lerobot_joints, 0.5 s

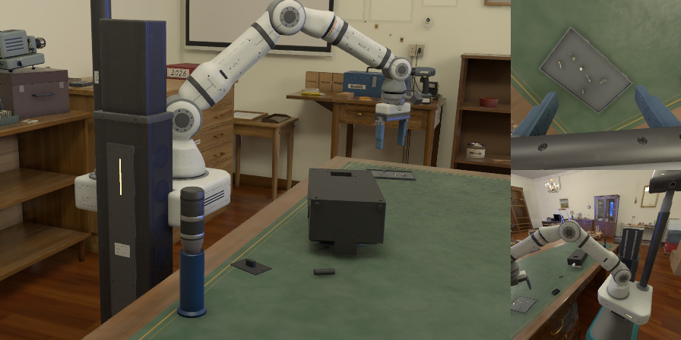R joints 52 41 77 0 62 62, 455 -499 106, 0 1 -100, -91 41 0, 93. Torso joints 380. Base. Camera -1402 -920 461, 88 41 -24, 43 -90 3
{"j1.pos": 51.7, "j2.pos": 41.0, "j3.pos": 76.7, "j4.pos": 0.1, "j5.pos": 62.5, "j6.pos": 62.4, "grip.pos": 84, "t1.pos": 380.0, "forward.pos": 0.0, "left.pos": 0.0, "turn_left.pos": 0.0}

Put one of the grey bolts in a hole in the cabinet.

{"j1.pos": 51.3, "j2.pos": 46.7, "j3.pos": 71.0, "j4.pos": 0.1, "j5.pos": 62.4, "j6.pos": 59.8, "grip.pos": 84, "t1.pos": 380.0, "forward.pos": 0.0, "left.pos": 0.0, "turn_left.pos": 0.0}
